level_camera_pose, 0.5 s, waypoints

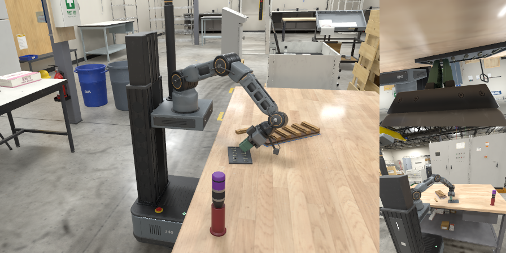R 221 590 1179, -69 71 14, -20 0 -98, 6. Base. Camera 616, -1 38 92, 100 3 0
R555647545431571514480500402006 B500500500

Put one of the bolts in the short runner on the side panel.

R555645545431571514480500402000
